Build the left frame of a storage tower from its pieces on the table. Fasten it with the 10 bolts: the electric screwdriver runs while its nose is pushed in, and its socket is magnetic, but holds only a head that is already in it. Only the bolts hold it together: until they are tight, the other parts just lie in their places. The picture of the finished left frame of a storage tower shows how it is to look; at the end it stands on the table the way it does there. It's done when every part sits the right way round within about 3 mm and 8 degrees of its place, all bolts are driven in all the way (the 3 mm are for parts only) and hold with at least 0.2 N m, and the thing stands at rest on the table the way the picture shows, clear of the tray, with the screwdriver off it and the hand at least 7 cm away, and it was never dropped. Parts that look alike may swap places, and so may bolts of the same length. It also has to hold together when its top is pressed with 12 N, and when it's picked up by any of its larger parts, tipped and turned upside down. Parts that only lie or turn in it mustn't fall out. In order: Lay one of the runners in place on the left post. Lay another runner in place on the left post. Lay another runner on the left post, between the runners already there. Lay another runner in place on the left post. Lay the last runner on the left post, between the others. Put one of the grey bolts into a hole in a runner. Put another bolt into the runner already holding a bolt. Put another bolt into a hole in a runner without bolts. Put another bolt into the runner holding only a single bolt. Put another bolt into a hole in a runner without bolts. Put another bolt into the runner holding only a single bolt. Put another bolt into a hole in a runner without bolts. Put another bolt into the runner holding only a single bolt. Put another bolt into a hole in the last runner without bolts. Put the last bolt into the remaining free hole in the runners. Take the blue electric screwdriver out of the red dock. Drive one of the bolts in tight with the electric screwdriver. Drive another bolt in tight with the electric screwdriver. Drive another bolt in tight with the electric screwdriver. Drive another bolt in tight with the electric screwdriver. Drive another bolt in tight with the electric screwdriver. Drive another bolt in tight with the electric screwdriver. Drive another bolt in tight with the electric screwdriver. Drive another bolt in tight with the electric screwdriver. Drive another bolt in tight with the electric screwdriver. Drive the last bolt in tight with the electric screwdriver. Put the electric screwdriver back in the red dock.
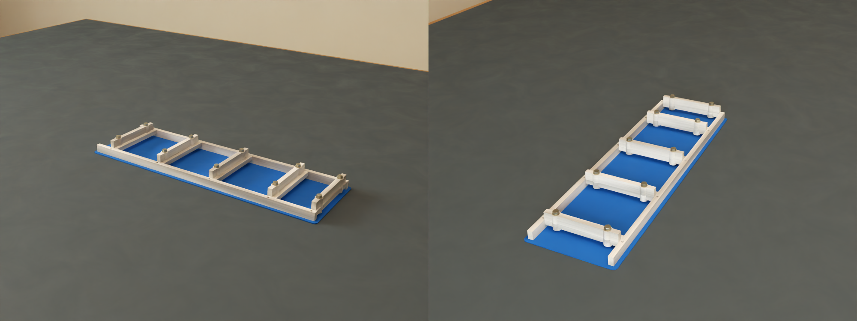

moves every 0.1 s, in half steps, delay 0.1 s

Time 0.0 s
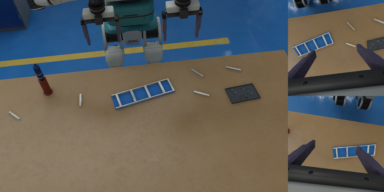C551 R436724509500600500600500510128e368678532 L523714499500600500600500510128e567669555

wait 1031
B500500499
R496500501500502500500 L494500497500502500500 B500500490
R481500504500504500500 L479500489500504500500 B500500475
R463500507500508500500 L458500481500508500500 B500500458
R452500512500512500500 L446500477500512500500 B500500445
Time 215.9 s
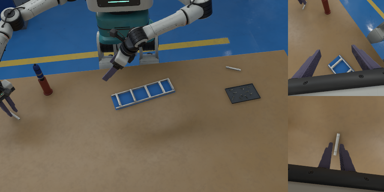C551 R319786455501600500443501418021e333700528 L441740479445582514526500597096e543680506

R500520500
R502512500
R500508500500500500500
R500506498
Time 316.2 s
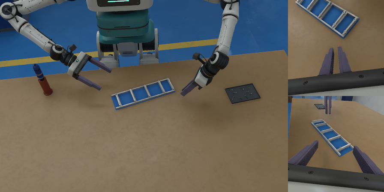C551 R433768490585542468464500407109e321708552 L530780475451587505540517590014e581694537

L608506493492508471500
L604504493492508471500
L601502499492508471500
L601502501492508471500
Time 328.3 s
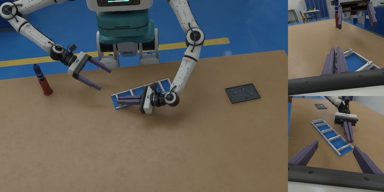C551 R433768490585542468464500407109e321708552 L447780466405525519519496598006e541728512

hold
L502502500
hold
L500500500
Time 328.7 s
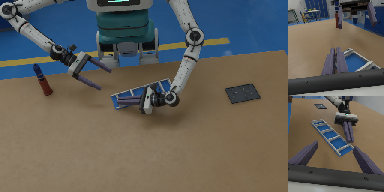C551 R433768490585542468464500407109e321708552 L448781466405525519519496598006e541728512

hold
hold
hold
hold
hold
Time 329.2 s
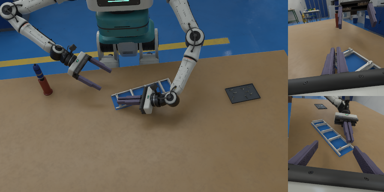C551 R433768490585542468464500407109e321708552 L448780466405525519519496598006e541728512

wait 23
L502502500
hold
L502504502
L502506502
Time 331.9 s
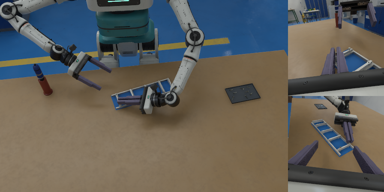C551 R433768490585542468464500407109e321708552 L448781466405525519519496598006e541728512

L502508502
L500506500
L500504500
L500504498
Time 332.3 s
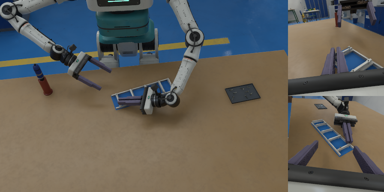C551 R433768490585542468464500407109e321708552 L448782467405525519519496598006e541729512

L502504500
hold
L502504502
L498504502
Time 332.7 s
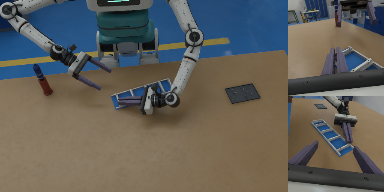C551 R433768490585542468464500407109e321708552 L448782467405524519519496598006e541729512

L496504500
hold
hold
L502504500
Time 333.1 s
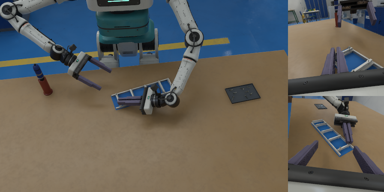C551 R433768490585542468464500407109e321708552 L448782467405524520519496598006e540729512

hold
hold
hold
hold
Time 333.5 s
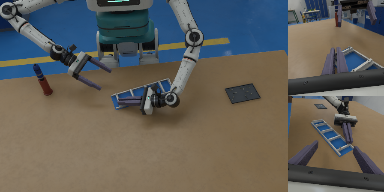C551 R433768490585542468464500407109e321708552 L448782467405524519519496598006e541729512

hold
hold
hold
hold
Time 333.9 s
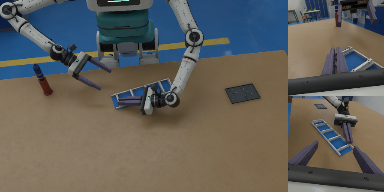C551 R433768490585542468464500407109e321708552 L448782467405524519519496598006e541729512

hold
hold
hold
hold
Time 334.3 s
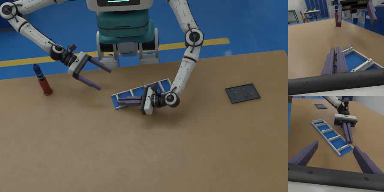C551 R433768490585542468464500407109e321708552 L448782467405524519519496598006e541729512

hold
hold
hold
hold
hold
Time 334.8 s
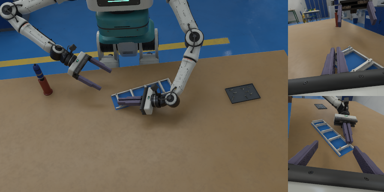C551 R433768490585542468464500407109e321708552 L448782467405524519519496598006e541729512

hold
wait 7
L500502500500502498514
L500500500500502498508
hold
